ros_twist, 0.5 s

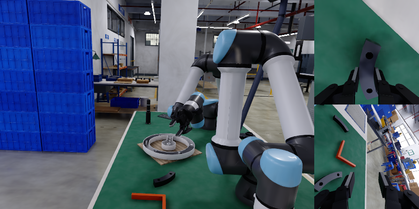R 382 281 233, 47 82 -34, 58 1 81, 46. L 198 749 52, 0 -2 -100, 78 63 -1, 27. Camera 462 1150 542, 1 -97 -23, -100 -2 3

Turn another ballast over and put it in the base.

right_twist: {linear: {x: 0.000, y: 0.000, z: 0.000}, angular: {x: 0.00, y: 0.00, z: 0.00}}
right_gripper: {position: 0.046}
left_twist: {linear: {x: 0.063, y: -0.101, z: 0.109}, angular: {x: -0.37, y: 0.57, z: 0.22}}
left_gripper: {position: 0.000}
